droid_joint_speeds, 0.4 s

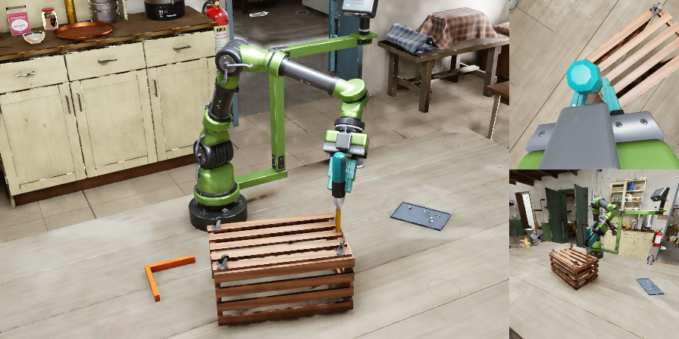R joints -10 16 31 93 -73 90 72, 425 145 270, 42 -43 -80, -71 -70 0, 29. Camera 1514 -548 981, -81 36 -46, 42 90 -4

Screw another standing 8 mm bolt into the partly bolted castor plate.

[-0.01, -0.02, -0.01, -0.04, 0.00, 0.04, -0.06, 1.00]
